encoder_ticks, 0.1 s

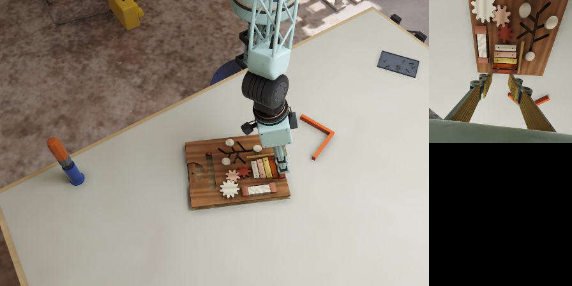R joints 40 61 98 34 27 50, 695 -446 92, 15 20 -97, -85 52 -3, 50. Torso joints 295. Base. Camera 1098 -937 1103, -47 29 -83, 54 84 -1
2502,2740,3159,2435,2353,2612,50,295,0,0,2048

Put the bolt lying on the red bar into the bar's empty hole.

2558,2765,3135,2576,2466,2442,50,295,0,0,2048
